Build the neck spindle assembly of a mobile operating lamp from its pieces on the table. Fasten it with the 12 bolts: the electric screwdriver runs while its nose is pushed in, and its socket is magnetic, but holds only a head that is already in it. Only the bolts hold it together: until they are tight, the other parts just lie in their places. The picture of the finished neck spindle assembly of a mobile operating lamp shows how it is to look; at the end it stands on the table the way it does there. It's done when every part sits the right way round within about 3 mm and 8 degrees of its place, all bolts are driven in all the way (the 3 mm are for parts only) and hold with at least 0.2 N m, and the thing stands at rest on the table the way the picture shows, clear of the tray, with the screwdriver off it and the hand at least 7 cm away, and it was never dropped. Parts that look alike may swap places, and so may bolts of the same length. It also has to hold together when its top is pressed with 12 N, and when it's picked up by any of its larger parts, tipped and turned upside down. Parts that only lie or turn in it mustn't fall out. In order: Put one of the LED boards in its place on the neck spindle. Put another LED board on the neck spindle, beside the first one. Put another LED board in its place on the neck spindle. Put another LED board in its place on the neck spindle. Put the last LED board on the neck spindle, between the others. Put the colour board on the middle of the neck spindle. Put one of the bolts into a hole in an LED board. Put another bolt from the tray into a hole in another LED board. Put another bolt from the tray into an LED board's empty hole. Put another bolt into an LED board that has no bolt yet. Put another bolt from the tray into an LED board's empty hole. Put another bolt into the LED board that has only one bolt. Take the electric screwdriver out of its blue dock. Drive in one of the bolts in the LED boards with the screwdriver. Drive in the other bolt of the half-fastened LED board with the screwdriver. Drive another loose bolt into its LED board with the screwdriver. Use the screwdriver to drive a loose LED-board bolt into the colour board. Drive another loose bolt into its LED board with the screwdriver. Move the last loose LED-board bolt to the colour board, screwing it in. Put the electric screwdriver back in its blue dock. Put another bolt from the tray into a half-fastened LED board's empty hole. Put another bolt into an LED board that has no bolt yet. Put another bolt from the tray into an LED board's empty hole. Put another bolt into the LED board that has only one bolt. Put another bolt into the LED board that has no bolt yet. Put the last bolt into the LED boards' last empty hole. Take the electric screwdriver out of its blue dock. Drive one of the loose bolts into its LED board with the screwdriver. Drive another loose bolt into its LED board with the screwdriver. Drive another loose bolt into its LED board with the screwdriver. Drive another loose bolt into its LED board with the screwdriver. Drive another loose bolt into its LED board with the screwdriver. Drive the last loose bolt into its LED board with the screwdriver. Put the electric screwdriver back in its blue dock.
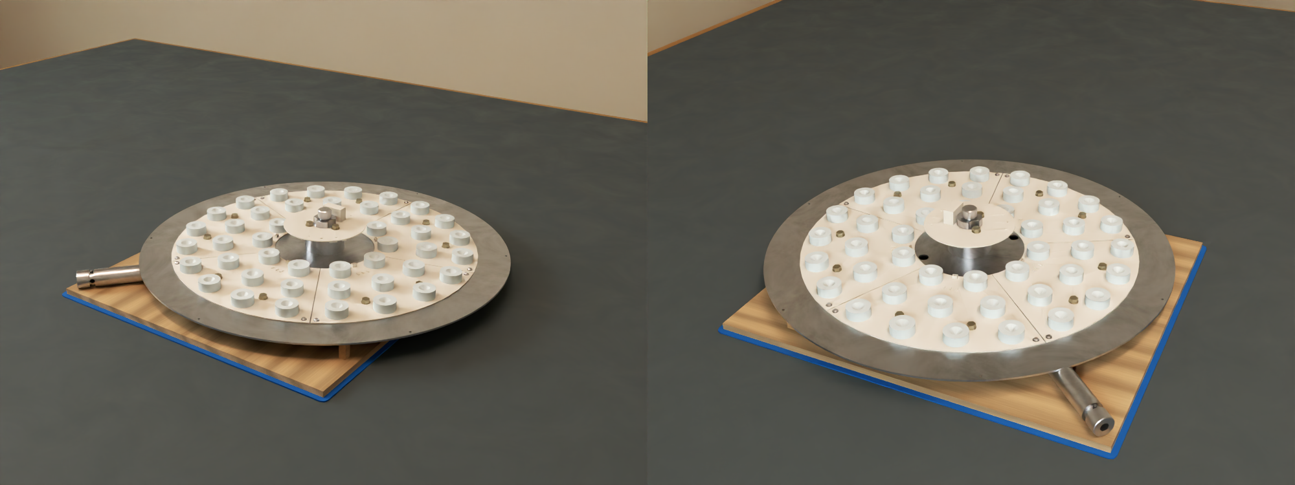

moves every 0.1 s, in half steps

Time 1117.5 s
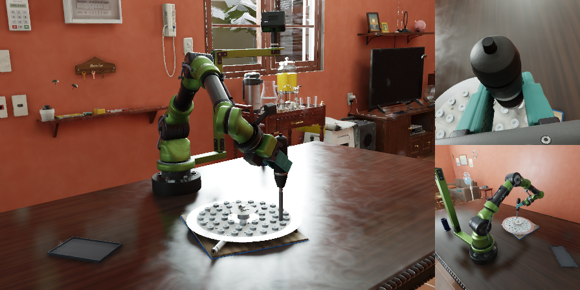C513 R538577527559561553567499426036e485514567

hold
hold
hold
hold
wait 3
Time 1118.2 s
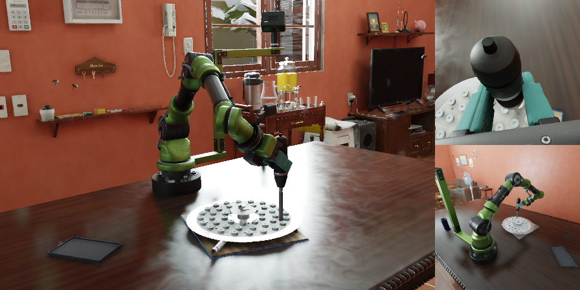C513 R538577527559561553567499426036e485514567

hold
hold
hold
hold
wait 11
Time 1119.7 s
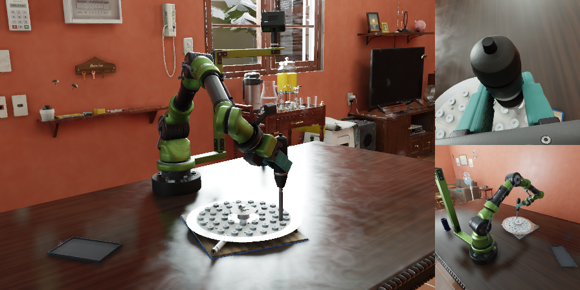C513 R538577527559561553567499426036e485514567

hold
hold
hold
hold
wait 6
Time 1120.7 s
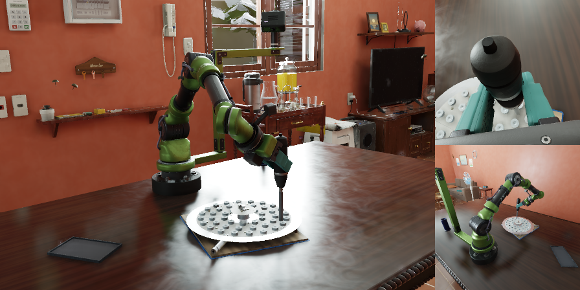C513 R538577527559561553567499426036e485514567

hold
hold
hold
hold
hold
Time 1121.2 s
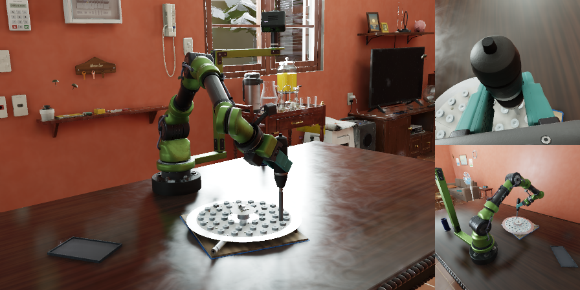C513 R538577527559561553567499426036e485514567

hold
hold
hold
hold
hold
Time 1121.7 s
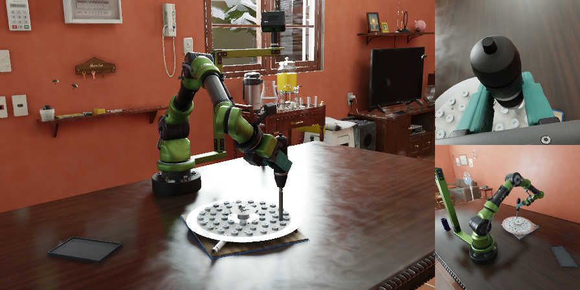C513 R538577527559561553567499426036e485514567

hold
hold
hold
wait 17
R502498501
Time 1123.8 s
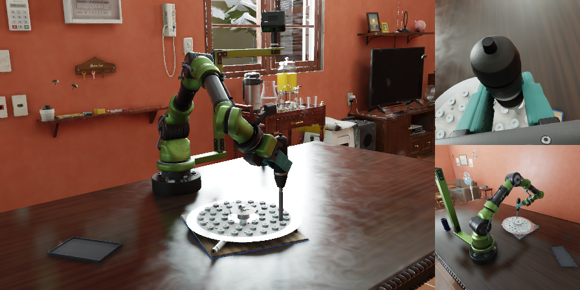C513 R538577527559561553567499426036e485514567

R502496501
R500494500
R500492500
R501490498
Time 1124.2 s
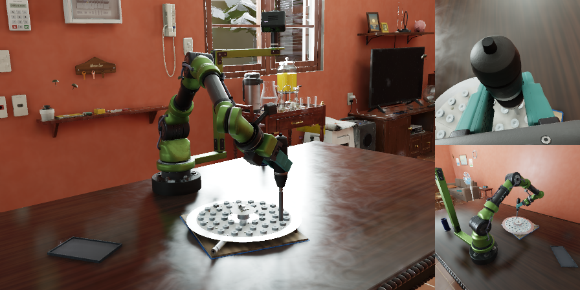C513 R538577528559562552567499426036e485514567

R500482500
R496472502
R485464506
R462464516
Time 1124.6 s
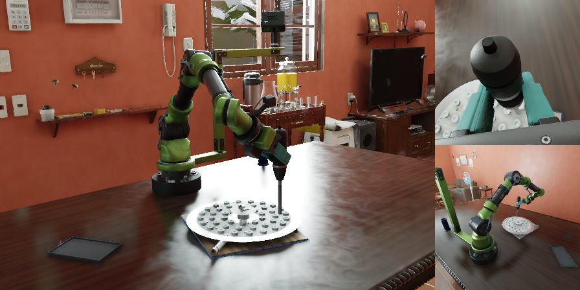C513 R537572528559562552567499426036e484512569

R439470526
R421480532
R411490539
R407494541
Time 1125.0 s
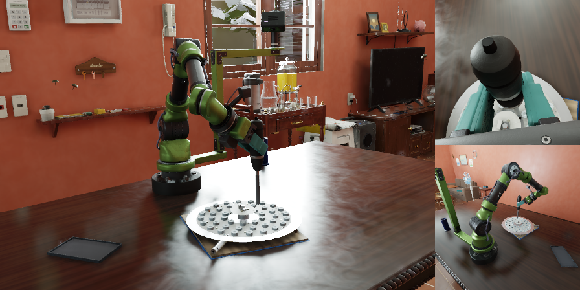C513 R521568535559562552567499425036e476503576

R407498541
R411504539
R419514535
R432522528
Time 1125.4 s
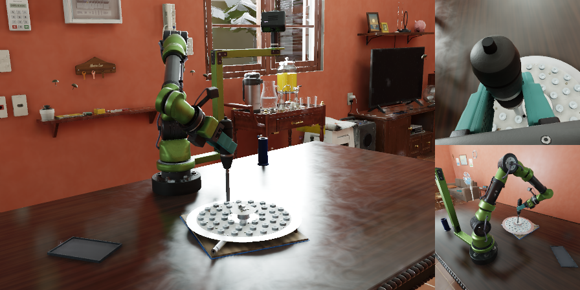C513 R502569544559562552567499426036e468498583

R450526519
R474528507
R492522501
R498510499
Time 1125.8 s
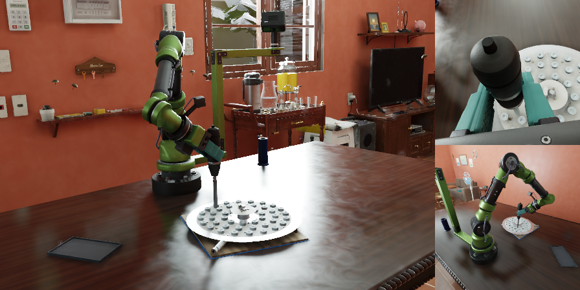C513 R496574546559561553567499426036e466498582

hold
hold
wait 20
R499498502
R495498509
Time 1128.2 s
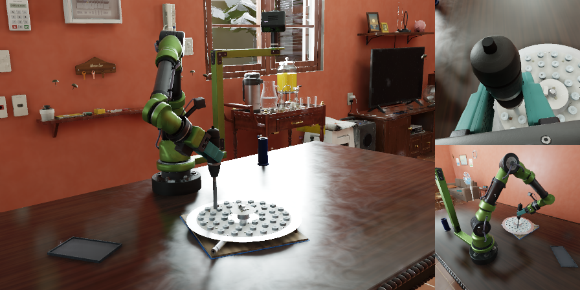C513 R495575546559562553567499426036e466498582

R492500517
R492502517
R494504513
R498506506
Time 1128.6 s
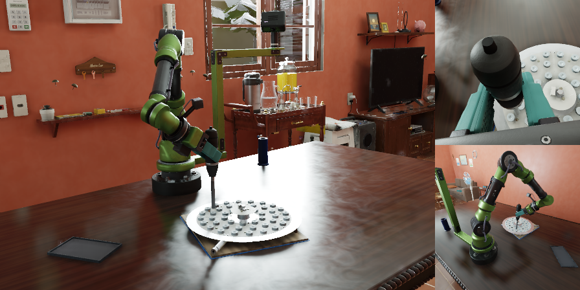C513 R494575549559562552567499426036e466497584

R500508500
R501506498
R500504500
R498504499
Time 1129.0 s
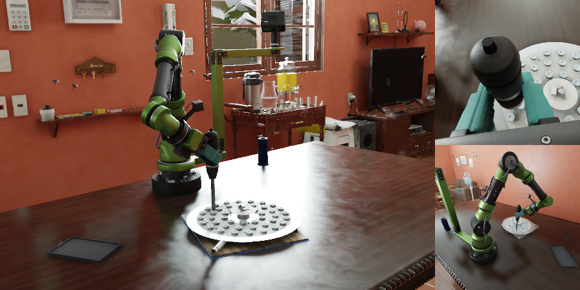C513 R494577550559562553567499426036e466497583

R494502498
R492498497e507502498
R494498498
R497498498
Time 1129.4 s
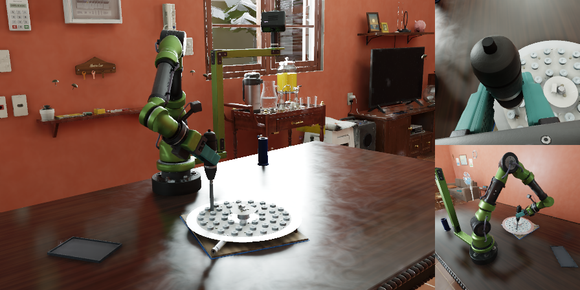C513 R493577549559562553567499426036e467498582

hold
R497498500
R497498500
hold
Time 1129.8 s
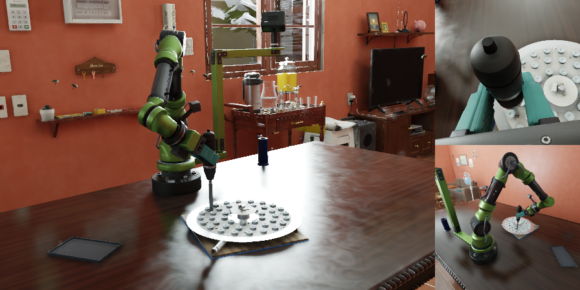C513 R492577549559562552567499426036e467498582

hold
R502498501
R503496502
R506492502
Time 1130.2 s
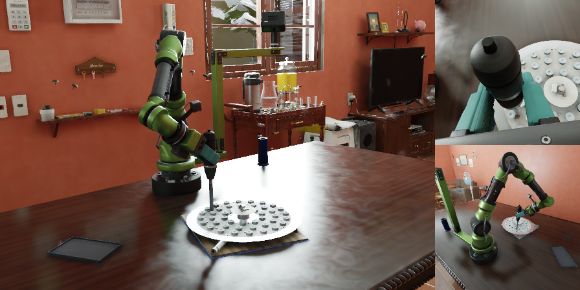C513 R493577549559562553567499426036e467498583

R504490501
hold
hold
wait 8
R500494500
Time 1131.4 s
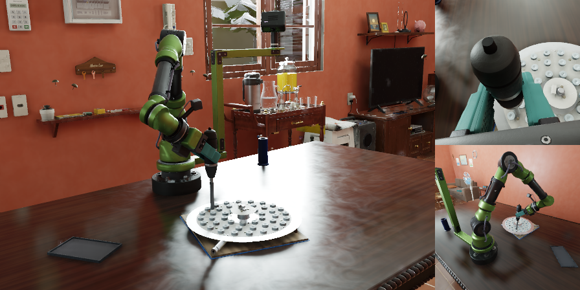C513 R493576549559562553567499426036e467497583

R500488500
R502488501
R503492505
R503498505
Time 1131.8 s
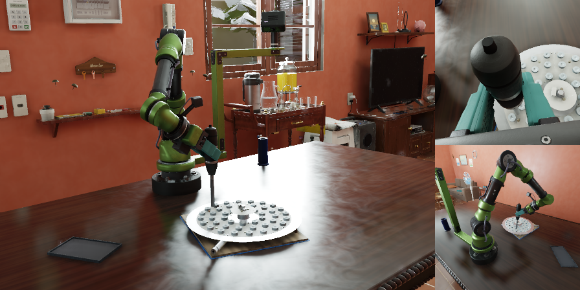C513 R494574550559562553567499426036e467497585

hold
R500498500
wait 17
R499496502
R496488499500500497500
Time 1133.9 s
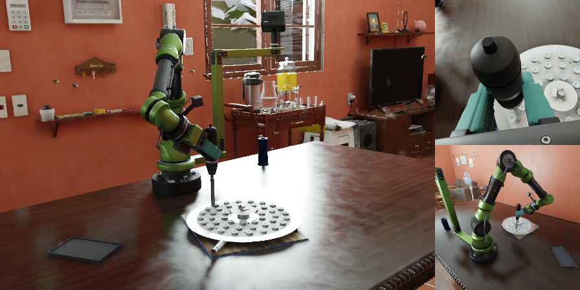C513 R494574550559561553567499426036e467496585

R490480497501500493500
R479484494502496484500
R468494492503494477500
R456500491503494470500
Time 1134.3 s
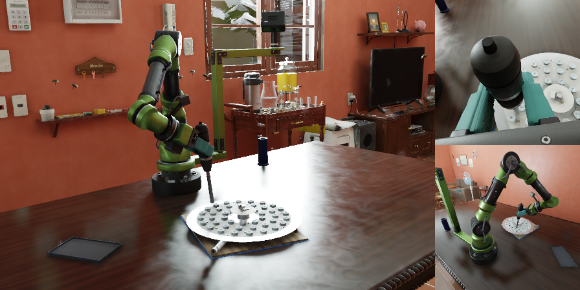C513 R488571549565552555569491428036e463498582

R449504490503492467500
R446508491502492466500
R448512492502494466500
R451516492502496466500
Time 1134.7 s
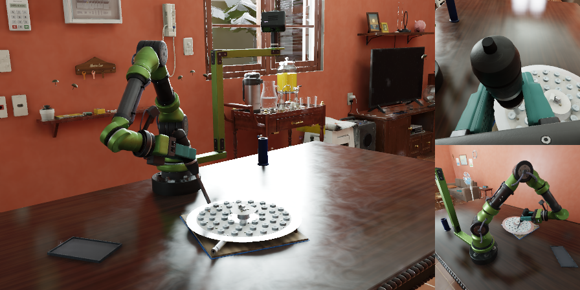C513 R476574547573533559568474431036e453505572

R452520493502496466500
R457520494501498470500
R464520494500500477500e460540473
R474520495501498483500
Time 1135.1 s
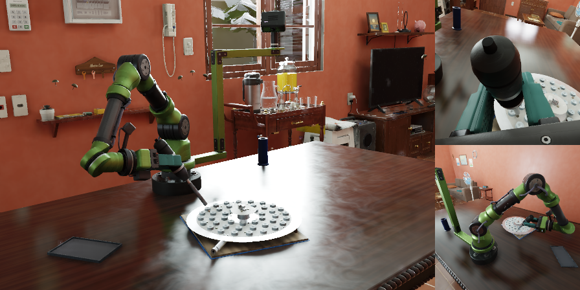C513 R467578546578517561562461432036e441514565

R485520496501498488500
R493512499e495514491
hold
R500498500
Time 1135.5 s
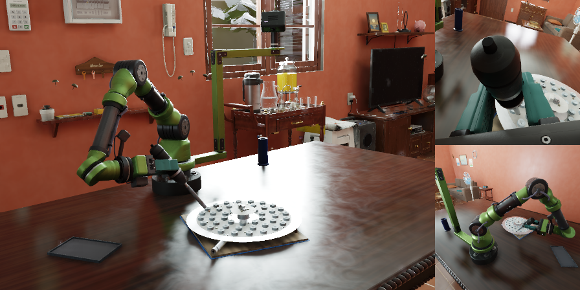C513 R466581546578515561561459432036e438517563

hold
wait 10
R503500500
R506502499
R507504498
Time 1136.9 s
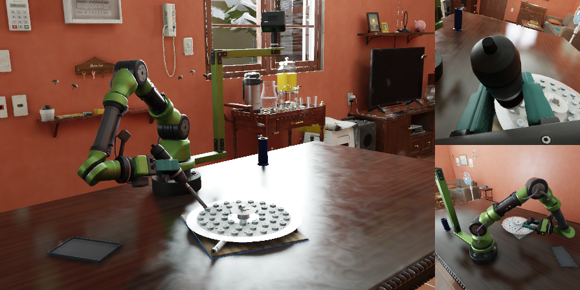C513 R467581545578515561561459432036e439518562

R504504498
R503504500
R504504501
R504504501
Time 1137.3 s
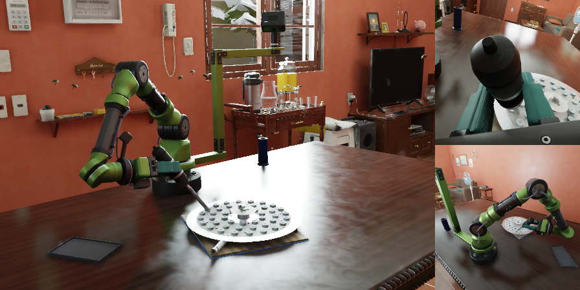C513 R468582545578515561561459432036e440518562

R504502501
R503502500
R502502501
R502502501
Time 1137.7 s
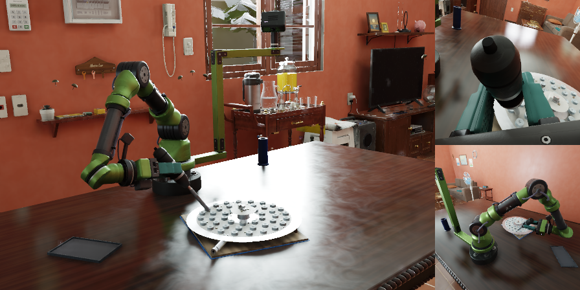C513 R468583545578515561561459432036e440518561

R503502500
R503502500
R503502500
hold
R503502500
hold
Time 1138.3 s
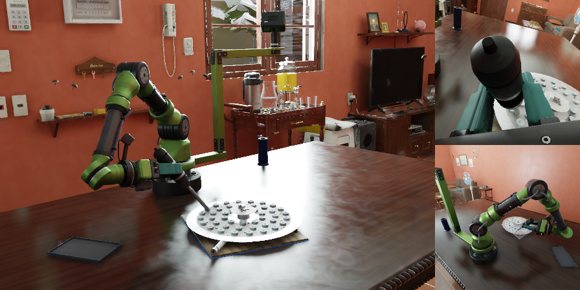C513 R468583545577514562561459432036e440519561

R503502500498502499500
hold
hold
hold
hold
hold
hold
hold
hold
hold
hold
R504502501
hold
R504502501
hold
hold
hold
R503500500
hold
R503500500
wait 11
R503500500
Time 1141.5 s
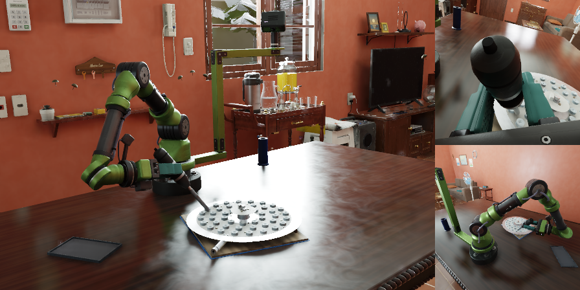C513 R468583545578514561561459432036e440519561

R502496501
R499496502
hold
R500496500
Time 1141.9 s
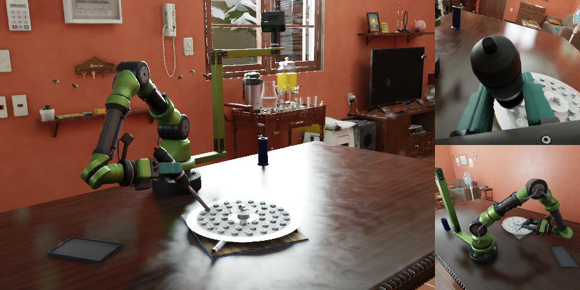C513 R468583546578514561561459432036e440518561

R498494499
R496494499
R496494499
R496492499
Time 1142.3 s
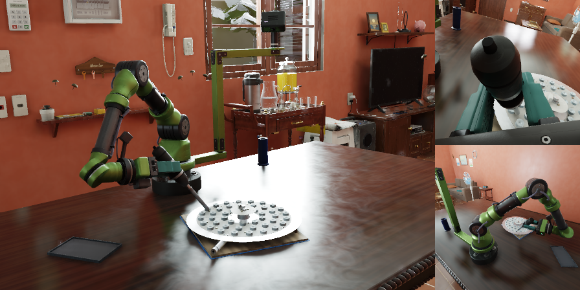C513 R467582545578514561561459432036e440518562

R494490501
R494490501
R493490499
R493492499
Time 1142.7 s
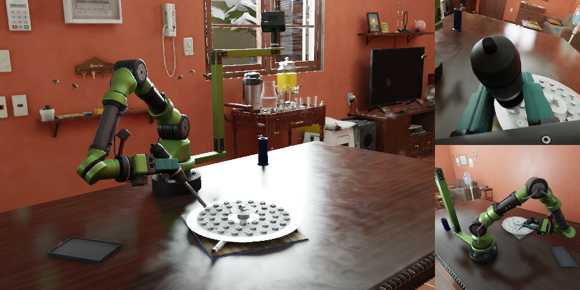C513 R466580546578515561561459432036e438517563

R494492498
Re504500498
hold
R500498500
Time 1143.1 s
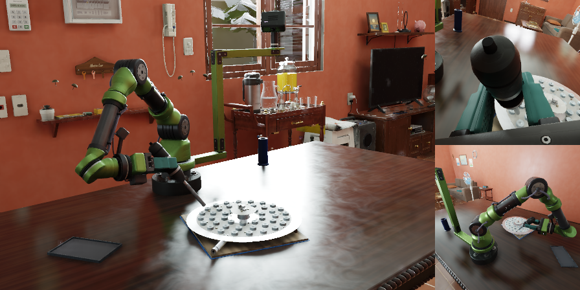C513 R465579545578514561561459432036e439517563

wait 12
R503496500
R509488502501500506500
R520480503500500513500
R530478503501500518500
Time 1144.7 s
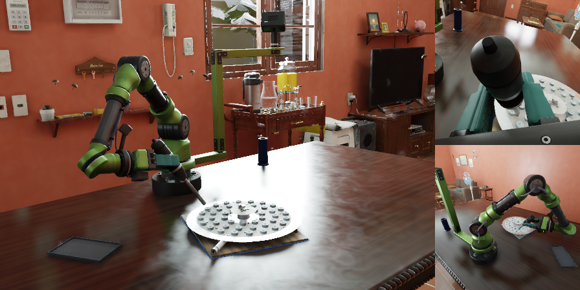C513 R467577546577518561563462432036e442514565

R540480504500502523500
R549484508499502530500
R554484509500502533500
R552486508500504533500
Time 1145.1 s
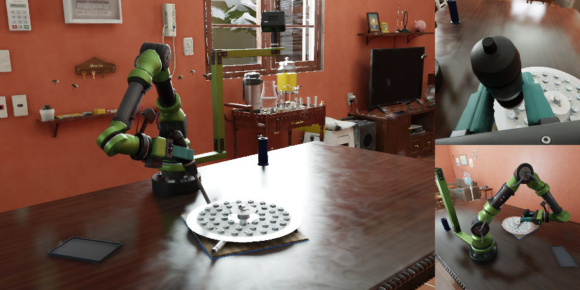C513 R478573547572535560568476431036e457506570

R549488508498506532500
R549490508498506532500
R546494506499506530500
R538498504499506524500
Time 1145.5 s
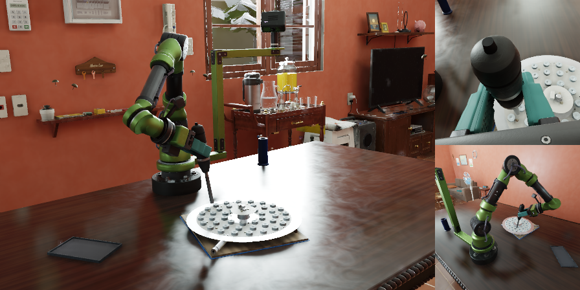C513 R489572549564553556569492428036e469500580

R529502505498506519500
R522508505499504514500
R513508503500502510500
R504504501
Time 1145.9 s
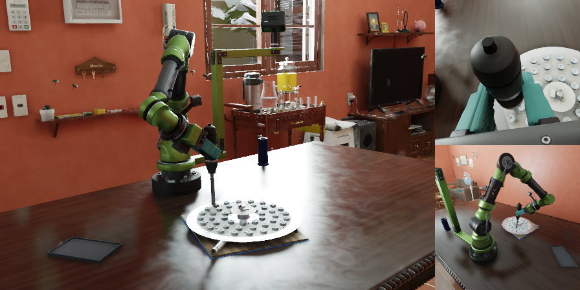C513 R494573549559561553567499426036e473498584

hold
hold
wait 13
R500502497
R499510494
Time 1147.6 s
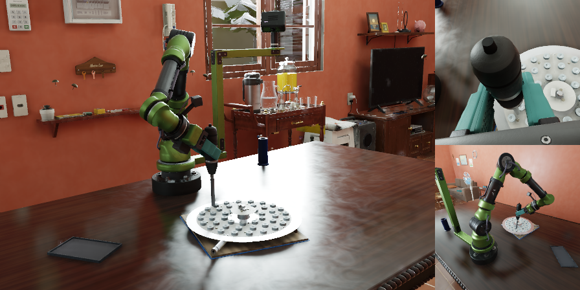C513 R494574549559561553567499426036e473498583

R498512496
R498510499
R498508499
R500508500
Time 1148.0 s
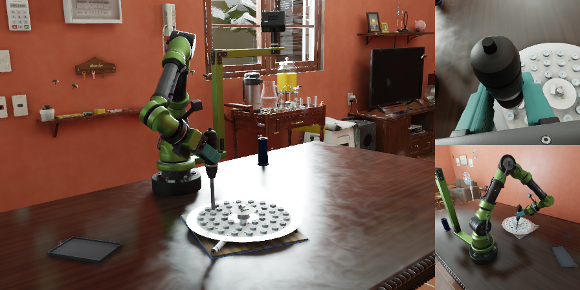C513 R493576549559561553567499426036e474499582

R498504499
R496502499
hold
R496498499
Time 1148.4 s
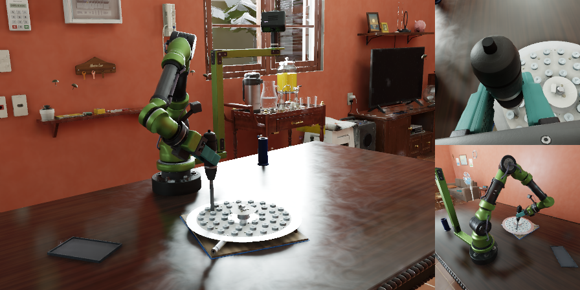C513 R493577549559561553567499426036e474499581

R496496499
hold
R498496499
hold
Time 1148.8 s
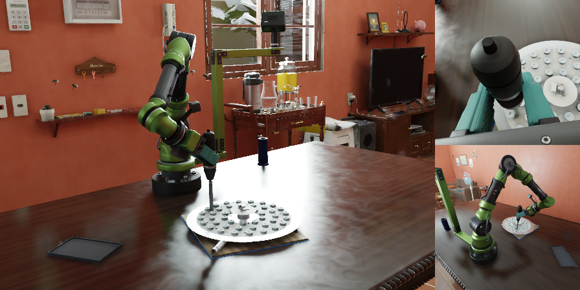C513 R492577548559561553567499426036e473499581

hold
hold
R502498501
R503498502
